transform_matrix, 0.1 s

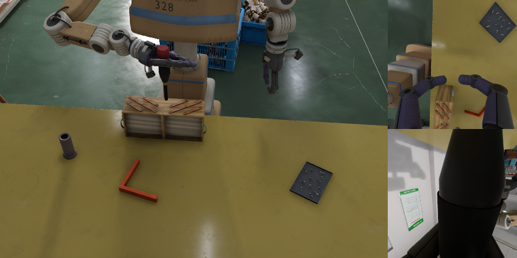R 490 62 1134, 47 88 1, -88 47 0, 0, tips 0 23 143, 0 30 158. L 371 328 1001, 0 0 -100, 97 23 0, 20, tips 0 19 130, 0 -18 130. Base. Camera 1391 208 1781, -71 -9 -70, -13 99 1
right matrix: 0.002 -0.882 0.471 0.490 0.009 0.471 0.882 0.062 -1.000 0.002 0.009 1.134; gripper: 0.000; thumb: 0.000 0.023 0.143; index: 0.000 0.030 0.158
left matrix: -0.233 0.972 0.002 0.371 0.972 0.233 -0.003 0.328 -0.003 0.002 -1.000 1.001; gripper: 0.020; thumb: 0.000 0.019 0.130; index: 0.000 -0.018 0.130
base: 0.000 0.000 0.000

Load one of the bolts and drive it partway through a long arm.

right matrix: -0.001 -0.882 0.471 0.490 0.003 0.471 0.882 0.063 -1.000 0.003 0.002 1.134; thumb: 0.000 0.061 0.102; index: 0.000 -0.030 0.136
left matrix: -0.233 0.972 0.003 0.371 0.972 0.233 -0.001 0.329 -0.002 0.003 -1.000 1.001
base: -0.001 0.009 -0.016
